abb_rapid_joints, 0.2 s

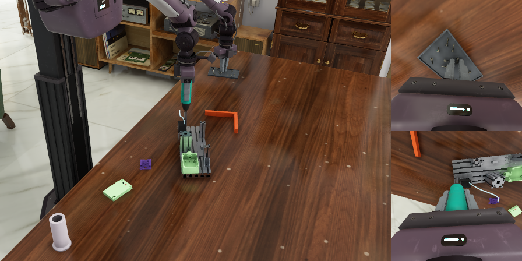R joints 107 2 -127 97 -53 12 -22, 429 13 168, 1 0 -100, 43 -90 1, 36. L joints 66 66 -111 53 -48 16 50, 397 610 17, 0 0 -100, 56 83 0, 10. Torso joints 799. Base. Camera 901 -1229 873, -27 79 -54, 93 35 4
T_ROB_R: MoveAbsJ [106.7,2.1,-126.6,96.6,-52.6,12.2,-22.3], vmax, fine, tool0;
T_ROB_R: g_MoveTo 36.1;
T_ROB_L: MoveAbsJ [65.5,66.4,-110.7,52.5,-48.4,16.1,50.4], vmax, fine, tool0;
T_ROB_L: g_MoveTo 9.9;
Set_torso [799.5];
Set_base [0.0,0.0,0.0];

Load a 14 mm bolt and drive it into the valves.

T_ROB_R: MoveAbsJ [106.3,2.2,-126.8,96.6,-52.1,11.7,-22.4], vmax, fine, tool0;
T_ROB_R: g_MoveTo 26.2;
T_ROB_L: MoveAbsJ [65.5,66.1,-110.7,52.0,-48.4,16.4,50.3], vmax, fine, tool0;
T_ROB_L: g_MoveTo 7.9;
Set_base [-0.2,-0.2,0.0];
